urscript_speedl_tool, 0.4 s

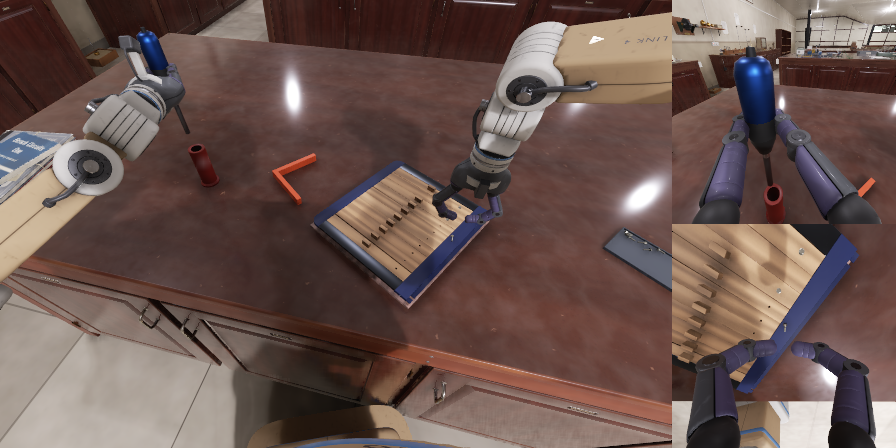R 249 459 390, 0 100 0, 96 0 -26, 15, tips 0 -16 130, 0 15 130. L -312 255 599, -7 8 99, 100 -3 7, 21, tips 0 -9 150, 0 -46 156. Base. Head -8 50. Camera 543, 0 77 64, 100 0 0

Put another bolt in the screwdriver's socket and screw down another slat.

speedl(in_tool([0.000, 0.000, 0.000, 0.00, 0.00, 0.00]), a=5) # right
rq_move(226) # right
set_thumb([0.000, 0.000, 0.000]) # right
set_index([0.000, 0.000, 0.000]) # right
speedl(in_tool([-0.040, 0.001, 0.000, 0.00, 0.00, 0.00]), a=5) # left
rq_move(244) # left
set_thumb([0.000, 0.000, 0.000]) # left
set_index([0.000, 0.000, 0.000]) # left
set_base([0.000, 0.000, 0.000])
set_head([0.00, 0.00])
